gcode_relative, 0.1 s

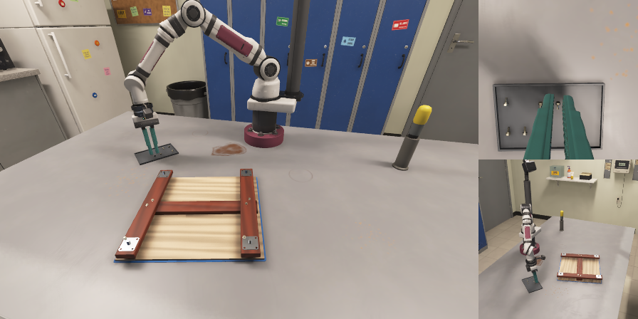R 264 -367 33, 10 10 -99, 70 -71 0, 10. Camera 867 158 434, -81 -26 -52, -29 96 -2

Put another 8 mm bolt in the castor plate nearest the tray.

G91 G1 X-0.6 Y-0.5 Z-2.8 A-0.2 B0.0 C1.0 S10.2
